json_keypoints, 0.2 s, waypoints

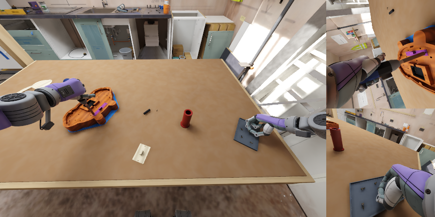R 440 -412 772, -8 28 -96, 96 27 0, 0, tips 18 39 106, 19 51 108, 7 44 67, -10 41 60. L 569 386 935, 76 53 -38, -56 83 3, 0, tips 65 -96 78, 21 -36 81, 4 -33 73, -11 -27 53. Base. Head 0 50. Camera 180 0 1250, 64 0 -77, 0 -100 0
{"right": {"points": [449.4, -445.7, 886.8, 430.2, -414.8, 772.1, 449.5, -409.5, 772.0], "thumb": [17.6, 38.6, 106.4], "index": [19.1, 51.2, 108.3], "middle": [6.7, 43.6, 67.4], "ring": [-9.8, 41.3, 59.8]}, "left": {"points": [477.3, 322.9, 980.4, 563.0, 394.5, 935.2, 574.2, 377.9, 934.7], "thumb": [64.9, -96.2, 78.3], "index": [21.2, -36.0, 80.9], "middle": [4.5, -33.3, 72.9], "ring": [-11.1, -26.7, 53.0]}, "base": [0.0, 0.0, 0.000], "head": [0.000, 0.871]}

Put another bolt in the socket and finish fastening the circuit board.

{"right": {"points": [442.6, -447.7, 886.5, 428.5, -414.1, 771.8, 448.4, -411.9, 771.7], "thumb": [17.8, 41.3, 105.2], "index": [19.2, 48.7, 106.8], "middle": [6.7, 43.6, 67.3], "ring": [-9.8, 41.4, 59.7]}, "left": {"points": [477.2, 322.8, 981.2, 562.7, 394.3, 935.5, 574.0, 377.6, 935.0], "thumb": [64.2, -96.1, 80.1], "index": [21.8, -36.5, 74.0], "middle": [5.1, -35.4, 67.4], "ring": [-11.3, -31.1, 49.9]}}
